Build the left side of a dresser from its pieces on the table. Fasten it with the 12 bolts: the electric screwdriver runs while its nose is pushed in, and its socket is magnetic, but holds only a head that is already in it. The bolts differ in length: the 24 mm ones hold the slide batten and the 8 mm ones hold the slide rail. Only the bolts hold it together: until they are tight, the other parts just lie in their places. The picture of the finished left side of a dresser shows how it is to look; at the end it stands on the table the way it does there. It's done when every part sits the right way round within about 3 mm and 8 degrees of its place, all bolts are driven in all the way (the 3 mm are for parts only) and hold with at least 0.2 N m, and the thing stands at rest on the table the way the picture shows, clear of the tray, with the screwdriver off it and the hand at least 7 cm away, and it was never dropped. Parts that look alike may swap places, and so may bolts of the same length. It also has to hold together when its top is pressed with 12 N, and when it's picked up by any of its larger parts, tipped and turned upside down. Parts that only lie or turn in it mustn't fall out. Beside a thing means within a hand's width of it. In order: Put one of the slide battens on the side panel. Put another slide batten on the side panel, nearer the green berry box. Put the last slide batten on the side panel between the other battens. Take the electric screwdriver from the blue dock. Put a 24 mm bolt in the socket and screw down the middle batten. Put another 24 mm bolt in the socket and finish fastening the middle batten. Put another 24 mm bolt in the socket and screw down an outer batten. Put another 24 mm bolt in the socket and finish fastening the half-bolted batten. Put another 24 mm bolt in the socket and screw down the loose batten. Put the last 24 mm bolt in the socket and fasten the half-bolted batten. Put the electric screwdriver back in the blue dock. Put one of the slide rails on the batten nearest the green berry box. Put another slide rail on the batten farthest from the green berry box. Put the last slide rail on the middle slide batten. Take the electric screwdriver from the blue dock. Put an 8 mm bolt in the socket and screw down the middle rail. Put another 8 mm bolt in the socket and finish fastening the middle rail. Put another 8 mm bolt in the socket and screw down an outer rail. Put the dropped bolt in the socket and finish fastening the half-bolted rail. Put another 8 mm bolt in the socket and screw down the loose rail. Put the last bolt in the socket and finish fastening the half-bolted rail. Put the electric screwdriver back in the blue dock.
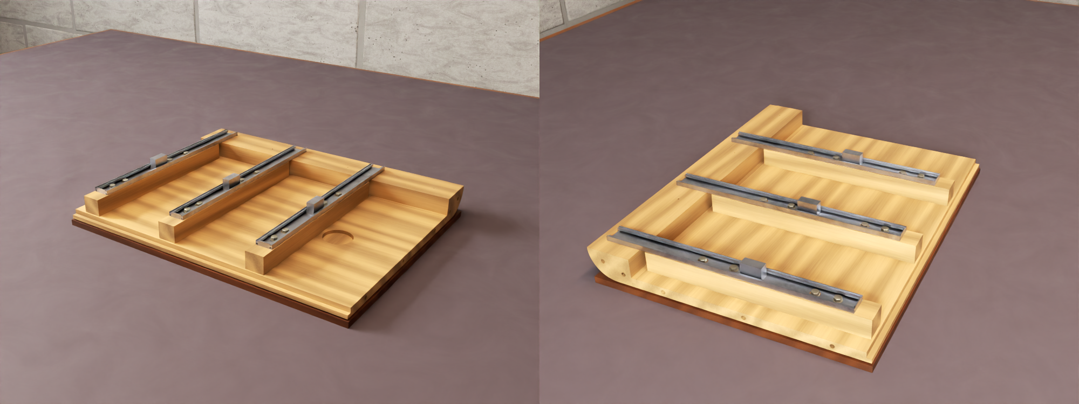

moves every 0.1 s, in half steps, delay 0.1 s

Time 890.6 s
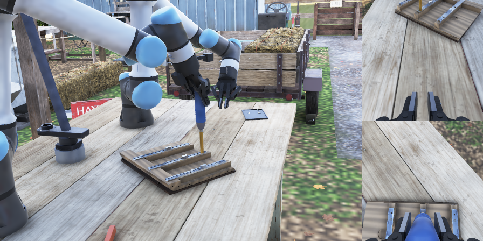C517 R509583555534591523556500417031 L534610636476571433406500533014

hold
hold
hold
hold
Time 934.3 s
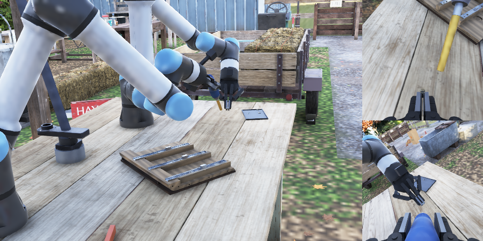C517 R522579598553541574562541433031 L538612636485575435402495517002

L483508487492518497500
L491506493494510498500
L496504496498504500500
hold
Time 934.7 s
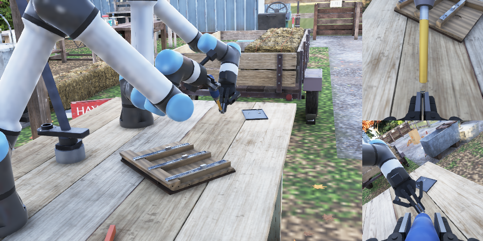C517 R522579598553540575562542434031 L533614633476570433406500533002

hold
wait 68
R500500502
R500504504
R502508506
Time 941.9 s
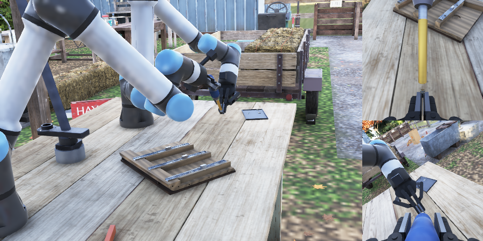C517 R522579598552540575562542434031 L533614632476570433406500534002

R505510508 L500498500
R505508508
R503508508
R502506506
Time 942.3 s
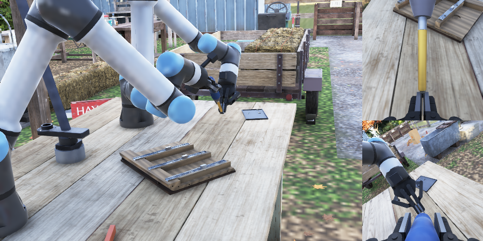C517 R523581600552540575562542434031 L533614633476571433406500534002

R502508506
R502506506
R500508506
R500508506
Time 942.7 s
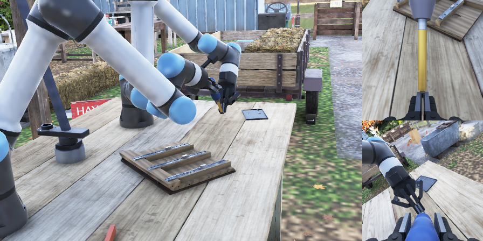C517 R523582600552540575562542434031 L533614633476571434406500534002

R502508506
R503506508
R503506508
hold
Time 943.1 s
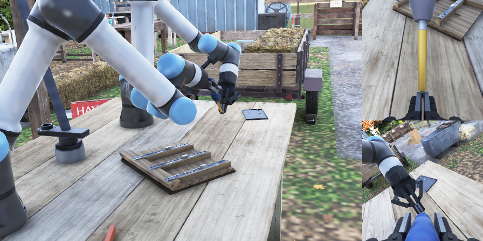C517 R523582601552540575563542434031 L533614633476571434406500534002

hold
R500506504
R500502500
R500500498
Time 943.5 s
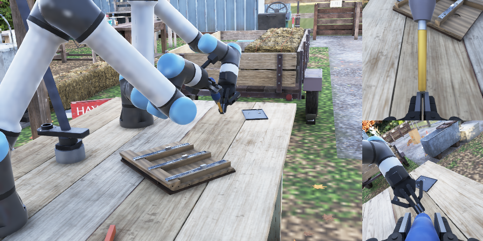C517 R523582601552540575562542434031 L533614633476571434406500534002

R498498500
hold
R500500502
hold
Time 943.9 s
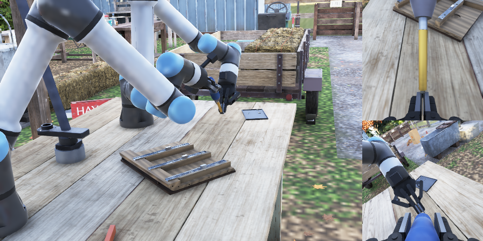C517 R522581600553541575562541434031 L533614633476571434406500534002

L500498498
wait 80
L500500496500500500514
L500500496500500500508
hold
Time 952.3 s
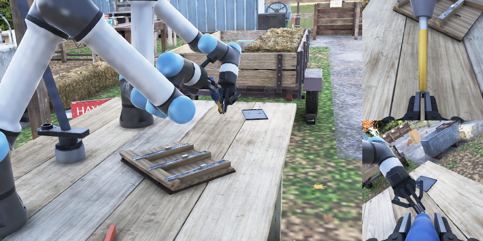C517 R522581600553540575562542434031 L533614633476571434406500534020

hold
L500498504
L503494508
R500498498 L507488516500496502500
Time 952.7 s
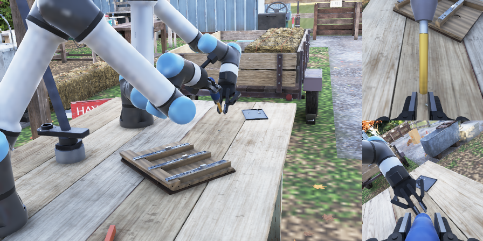C517 R523582600552540575562542434031 L533614633476571434406500534014

R500494494 L512482525504488504500
R493484486498500500500 L518480535511476507500
R483472479492500503500 L527482544515464511500
R468460468484500505500 L530486550519454513494
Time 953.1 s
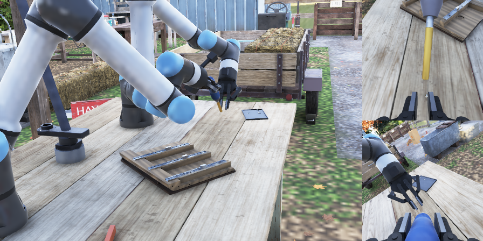C517 R522580599553541575562541434031 L536611638480573434403496524014

R455448455478502508500 L530492552523448514500
R444446448473502510500 L530498552525444516500
R434450444467500512500 L530500552525442516500
R426460443463500515500 L530502552525442516500
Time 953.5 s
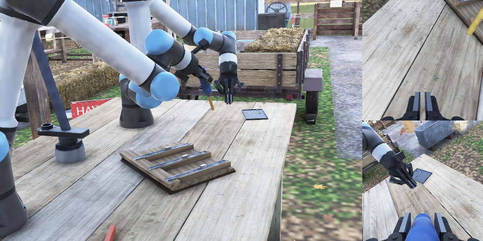C517 R511569589550556566560533427031 L543609650497582443404483480006

R420472439461500515500 L532506554525442516500
R422490439459500515500 L532510554525442516500
R420504439459500515500 L532514554527442516500
R424520443461502515500 L532518552527442516500
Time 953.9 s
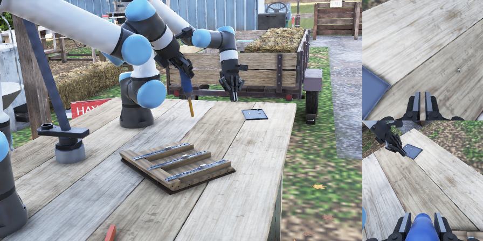C517 R496565577544575550558519420031 L549610661506591458421479443006

R430532449465502512500 L534522552527442516500
R445540458471500510500 L534526552527442516500
R462542469478500508500 L532530554527442516500
R479536479486500505500 L528530550525446514500
